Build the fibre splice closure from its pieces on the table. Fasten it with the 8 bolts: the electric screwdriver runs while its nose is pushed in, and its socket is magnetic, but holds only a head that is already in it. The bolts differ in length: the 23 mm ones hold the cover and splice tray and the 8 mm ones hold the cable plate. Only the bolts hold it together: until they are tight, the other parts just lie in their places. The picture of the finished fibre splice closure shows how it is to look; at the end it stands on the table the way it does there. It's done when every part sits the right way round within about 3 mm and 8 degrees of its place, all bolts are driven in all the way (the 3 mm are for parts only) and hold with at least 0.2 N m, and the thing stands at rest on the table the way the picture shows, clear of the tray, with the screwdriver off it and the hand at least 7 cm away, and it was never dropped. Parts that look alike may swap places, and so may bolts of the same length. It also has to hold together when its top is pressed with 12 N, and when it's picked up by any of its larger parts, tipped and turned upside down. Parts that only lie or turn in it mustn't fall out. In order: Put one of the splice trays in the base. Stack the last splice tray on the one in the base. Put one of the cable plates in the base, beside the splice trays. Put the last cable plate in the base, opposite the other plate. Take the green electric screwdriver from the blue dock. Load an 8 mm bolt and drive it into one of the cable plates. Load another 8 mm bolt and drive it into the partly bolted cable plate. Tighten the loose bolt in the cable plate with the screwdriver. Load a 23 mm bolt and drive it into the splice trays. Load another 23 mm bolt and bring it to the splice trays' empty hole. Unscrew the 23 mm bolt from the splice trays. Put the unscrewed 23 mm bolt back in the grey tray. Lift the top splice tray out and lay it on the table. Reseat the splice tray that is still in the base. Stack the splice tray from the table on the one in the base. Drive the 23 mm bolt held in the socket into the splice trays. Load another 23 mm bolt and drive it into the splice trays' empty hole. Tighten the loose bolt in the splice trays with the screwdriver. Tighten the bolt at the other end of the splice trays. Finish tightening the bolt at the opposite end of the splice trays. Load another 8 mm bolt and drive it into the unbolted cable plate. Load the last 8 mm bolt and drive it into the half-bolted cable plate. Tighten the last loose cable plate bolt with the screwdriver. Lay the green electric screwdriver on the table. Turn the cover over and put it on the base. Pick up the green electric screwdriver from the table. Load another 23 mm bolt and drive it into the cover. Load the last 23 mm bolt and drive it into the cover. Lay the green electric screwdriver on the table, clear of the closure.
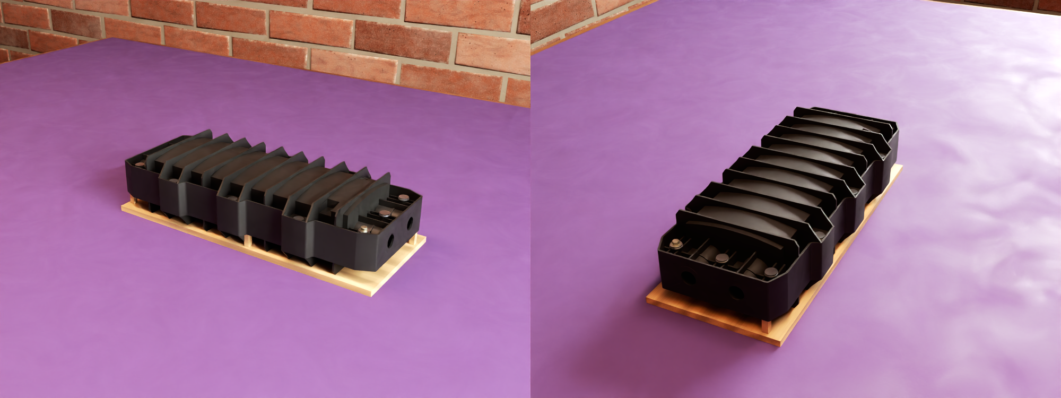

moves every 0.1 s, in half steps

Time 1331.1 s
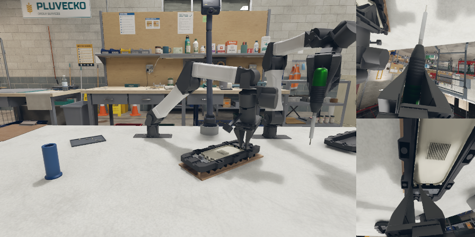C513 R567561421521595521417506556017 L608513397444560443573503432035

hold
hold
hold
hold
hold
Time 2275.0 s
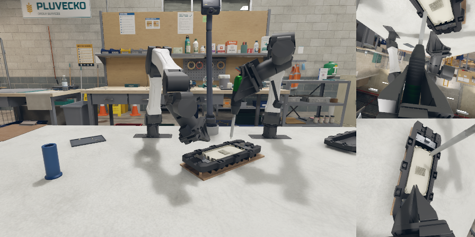C513 R533553413558581506578446469002 L554518420416551518482506402035

R616530408422446517500 L606504526480504496500
R618528418428452511500 L578508521482504500500
R611528432438458507500 L550510515482502502500
R597530448452468503500 L524508504480502506500
R571538465466478503500 L506500500480502510500
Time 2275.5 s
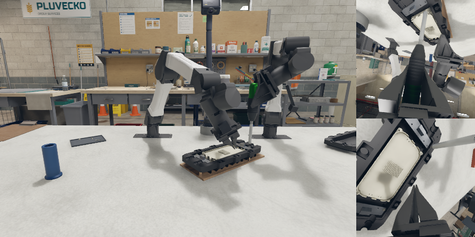C513 R553555404555583493583445510002 L568525422419556516483504401035

R536552485484486506500 L496492500482502510500
R512558494494494506500 L492484496482500512500
R502554496498498506500 L492476498
R498550496500500504500
R496548500 L494472498486500510500
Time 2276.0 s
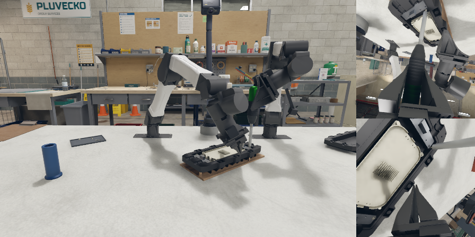C513 R556560404555583492583446514002 L568527423418556515483502401035

R496546500502500506500
R498542502
hold
R496542502
R492546502504502508500
